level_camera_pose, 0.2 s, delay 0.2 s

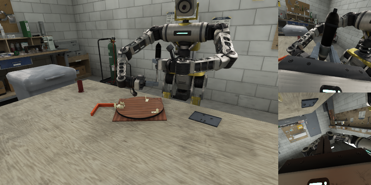R 89 314 907, 98 5 -18, 18 0 98, 1. L 94 179 913, -45 0 89, 89 4 45, 30. Base. Camera 481, -1 37 93, 100 4 0
R522579477598505482518500598001 L523545478455500589589504545030 B500500500

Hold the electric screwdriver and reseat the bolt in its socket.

R522579477598504482518500598000 L524546478455500589589503545021
